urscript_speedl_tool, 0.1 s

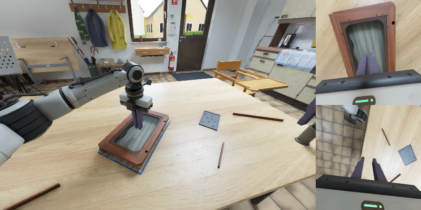R 400 200 210, 0 100 0, -30 1 95, 30. L -91 377 394, -1 100 2, 91 2 -42, 8. Base. Camera 438, 0 55 84, 100 0 0

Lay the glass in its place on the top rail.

speedl(in_tool([0.000, 0.000, 0.000, 0.00, 0.00, 0.00]), a=5) # right
rq_move(195) # right
speedl(in_tool([-0.005, 0.003, 0.006, -0.06, -0.02, 0.00]), a=5) # left
rq_move(254) # left
set_base([0.000, 0.000, 0.00])
